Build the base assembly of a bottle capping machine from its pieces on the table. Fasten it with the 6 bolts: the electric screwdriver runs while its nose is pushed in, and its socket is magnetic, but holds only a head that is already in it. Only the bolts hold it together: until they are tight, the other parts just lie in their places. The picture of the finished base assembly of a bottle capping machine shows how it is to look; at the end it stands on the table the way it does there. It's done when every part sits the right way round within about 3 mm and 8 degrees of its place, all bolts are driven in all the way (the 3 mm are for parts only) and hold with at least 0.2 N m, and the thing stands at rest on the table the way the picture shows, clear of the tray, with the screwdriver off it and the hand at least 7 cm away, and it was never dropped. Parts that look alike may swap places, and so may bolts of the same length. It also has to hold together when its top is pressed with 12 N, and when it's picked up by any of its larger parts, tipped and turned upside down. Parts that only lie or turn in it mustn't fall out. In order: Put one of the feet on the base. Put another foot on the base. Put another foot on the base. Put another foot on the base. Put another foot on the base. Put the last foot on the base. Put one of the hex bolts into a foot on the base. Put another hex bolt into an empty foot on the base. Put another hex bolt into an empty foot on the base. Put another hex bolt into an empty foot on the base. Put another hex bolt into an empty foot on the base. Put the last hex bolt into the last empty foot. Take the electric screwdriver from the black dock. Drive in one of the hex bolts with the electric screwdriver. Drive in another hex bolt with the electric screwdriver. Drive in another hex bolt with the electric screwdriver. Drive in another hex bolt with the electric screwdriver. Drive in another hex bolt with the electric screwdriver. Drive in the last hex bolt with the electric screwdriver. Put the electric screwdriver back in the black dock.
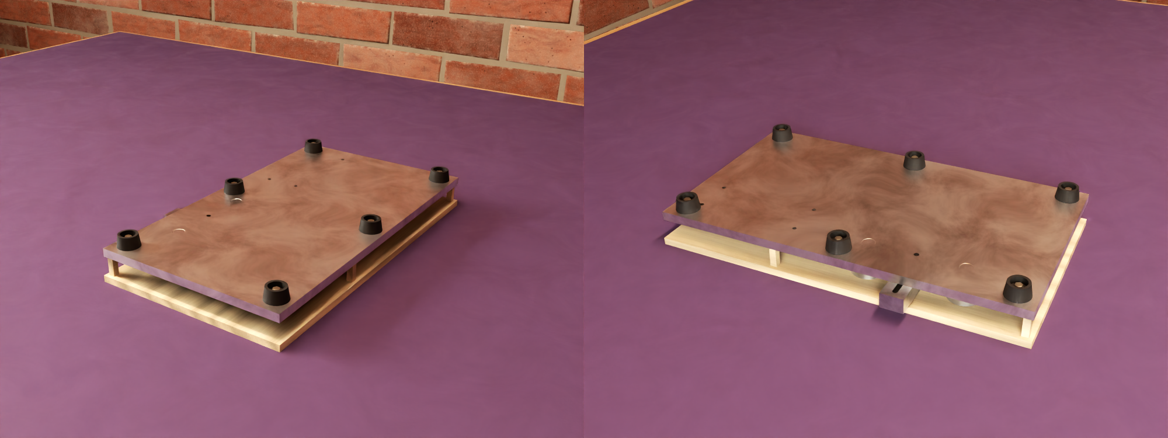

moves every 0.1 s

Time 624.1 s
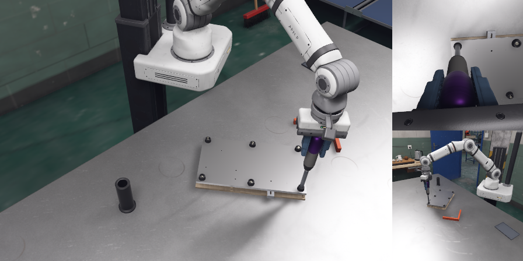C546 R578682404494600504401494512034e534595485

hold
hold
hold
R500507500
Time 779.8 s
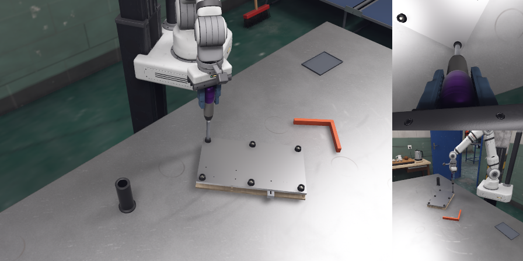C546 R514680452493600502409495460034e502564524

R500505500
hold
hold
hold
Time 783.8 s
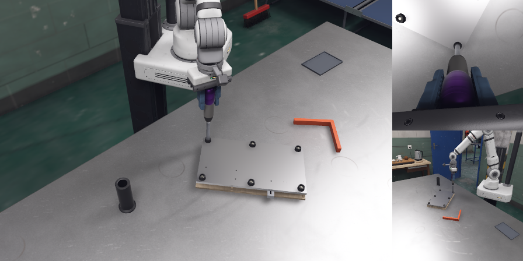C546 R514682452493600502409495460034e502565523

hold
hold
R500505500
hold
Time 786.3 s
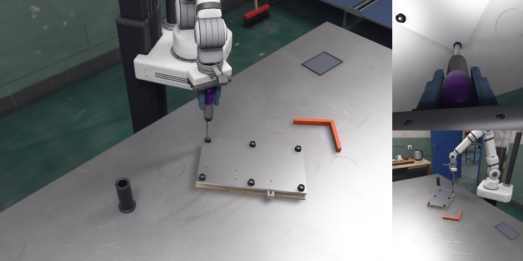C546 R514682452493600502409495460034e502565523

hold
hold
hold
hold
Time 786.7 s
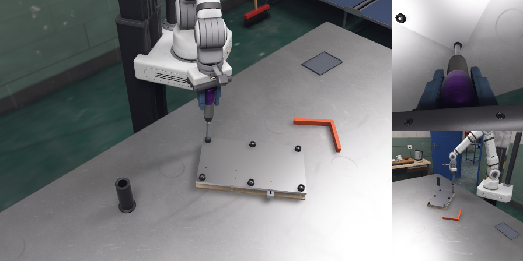C546 R514682452493600502409495460034e502565523

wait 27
R500503500
R500500500
R498490500
R497478499
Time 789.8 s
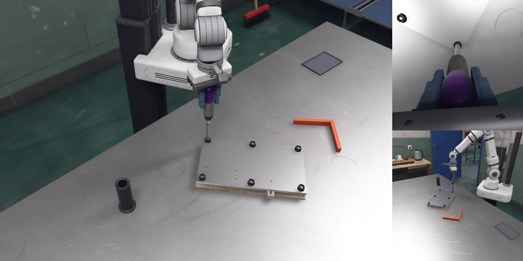C546 R514680452493600502409495460034e502564524

R491467493
R486461486
R478465477
R471472470
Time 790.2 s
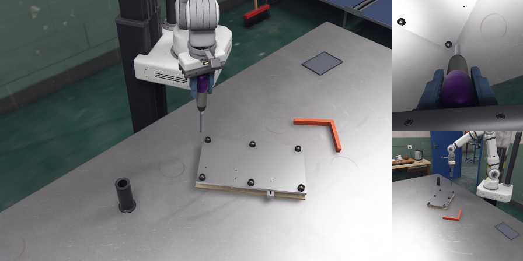C546 R509667447493600502409495460034e500563528

R465479466500500501500
R463484463
R462489462
R461493462
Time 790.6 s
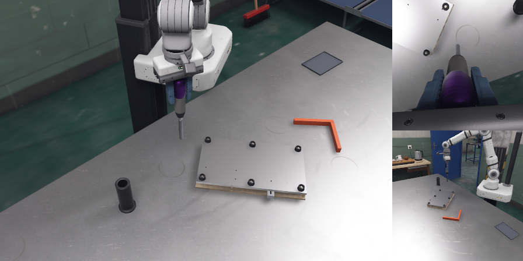C546 R493660431493600502409494460034e496566518

R459494462
R459494462
R460495462
R462498462
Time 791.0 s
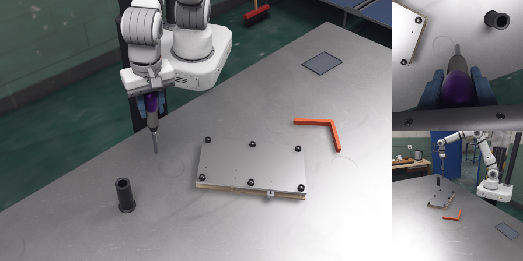C546 R476658416493600502409494460034e490573505

R462500463499500501500
R462501464
R466502467
R471504471
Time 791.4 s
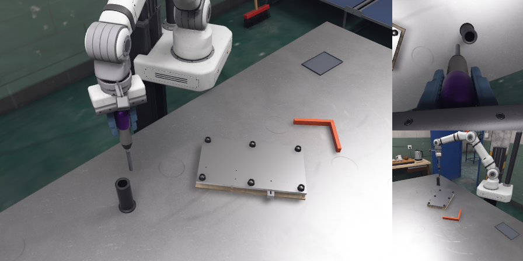C546 R462659402492600502409493460034e483582491

R480506479
R487507487
R494506494
R498504498
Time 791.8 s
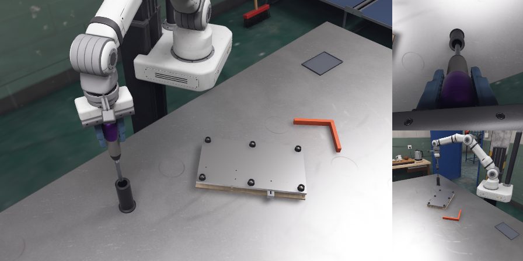C546 R457661397492600502409493460034e479589485

R500502500
hold
hold
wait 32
R501502500
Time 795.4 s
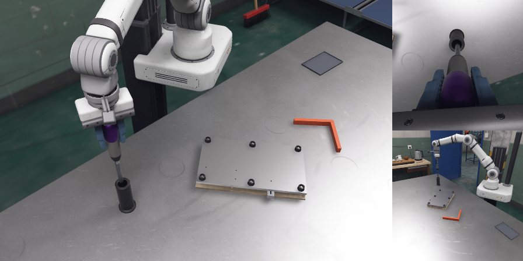C546 R457662397492600502409493460034e479589485

R501506500
R501515500
R501523500
R501533501
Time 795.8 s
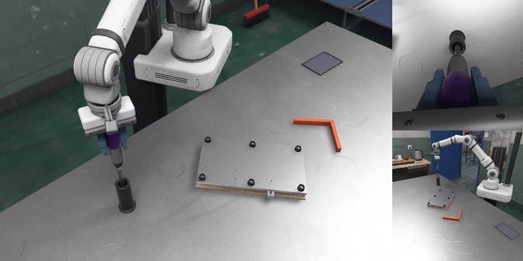C546 R458668397492600502409493460034e479590484

R501538500
R500537501
R500532500
R500522500
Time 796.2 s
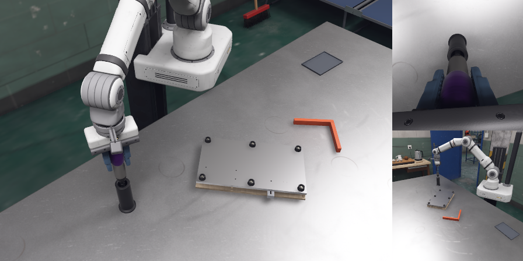C546 R458684397492600502409493460034e478593481

R500516500
R500510500
R500507501
R500504501
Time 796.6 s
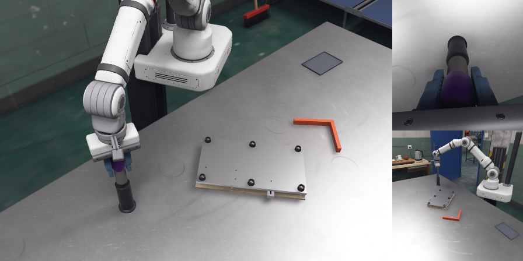C546 R458688397492600501409493460034e478595480

hold
R500500500
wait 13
R500500500500500499524
hold
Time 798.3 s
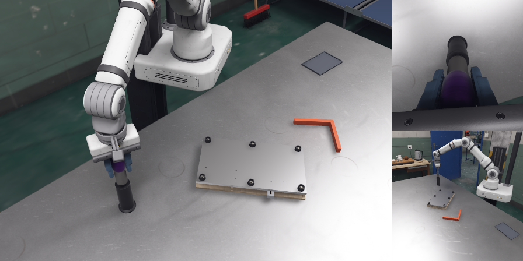C546 R458689397492600502409493460035e478595479

hold
R501500500
hold
hold
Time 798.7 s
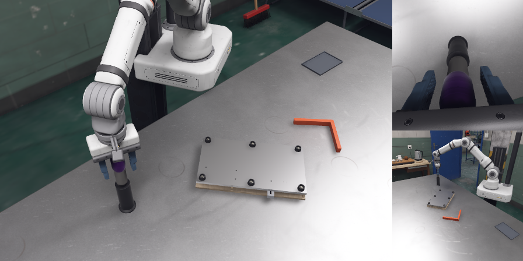C546 R458689397492600502409494460058e477595479

hold
R500497500
R500493500
R499483500
R499473501
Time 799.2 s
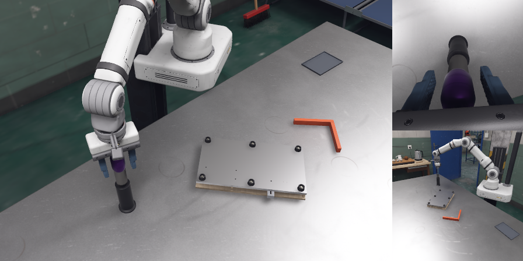C546 R458686397492600502409494460058e478594480

R500462500
R500455500
R500454500
R499457500
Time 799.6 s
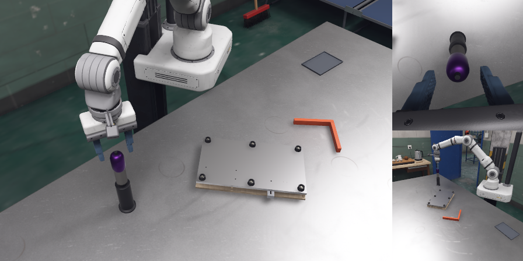C546 R458669397492600501409494460058e479590484

R499469500
R500480500
R500492500500500500500
hold
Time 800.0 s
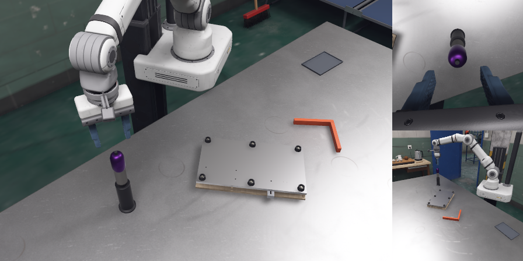C546 R457660397492600502409494460058e479588485

R500500500
hold
hold
hold
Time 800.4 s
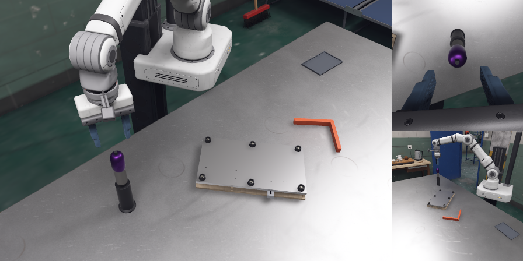C546 R457660397492600501409493460058e479588485

hold
hold
hold
hold
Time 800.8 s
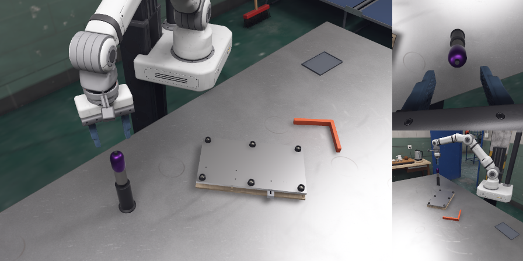C546 R457660397492600501409493460058e479588485

done
